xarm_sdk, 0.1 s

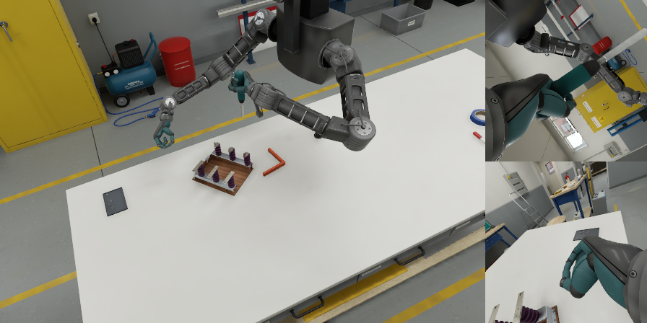R 696 -191 166, 1 82 -58, 98 -11 -14, 0, tips 18 39 106, 20 50 107, 7 43 70, -10 41 62. L 449 -7 509, 63 -78 -2, 78 63 2, 0, tips 36 -63 103, 20 -35 71, 5 -34 70, -9 -31 63. Base. Camera 1082 1091 1340, -36 -60 -71, -80 59 -8
right.set_servo_cartesian([696.4, -191.0, 166.3, -166.4, -53.6, 72.9])
right.set_gripper_position(0)
right.move_thumb(17.9, 38.9, 105.9)
right.move_index(19.6, 49.7, 107.4)
right.move_middle(6.8, 43.4, 69.8)
right.move_ring(-9.7, 40.9, 61.9)
left.set_servo_cartesian([448.7, -7.1, 508.9, 141.8, 88.6, 90.9])
left.set_gripper_position(0)
left.move_thumb(35.8, -63.1, 103.1)
left.move_index(19.7, -35.4, 70.9)
left.move_middle(5.4, -34.1, 70.4)
left.move_ring(-8.8, -31.5, 63.4)
base.move(0.0, 0.0, 0.0)

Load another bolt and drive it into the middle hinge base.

right.set_servo_cartesian([696.6, -191.0, 166.4, -166.4, -53.5, 72.9])
right.move_thumb(17.7, 39.9, 105.2)
right.move_index(19.7, 48.2, 106.3)
right.move_middle(6.8, 43.5, 69.6)
right.move_ring(-9.8, 40.8, 62.0)
left.set_servo_cartesian([448.8, -7.0, 509.3, 149.3, 88.3, 98.3])
left.move_thumb(34.6, -65.4, 102.0)
left.move_index(20.7, -44.4, 56.9)
left.move_middle(5.3, -45.1, 57.4)
left.move_ring(-9.7, -41.3, 54.5)
base.move(0.0, 0.0, 0.2)
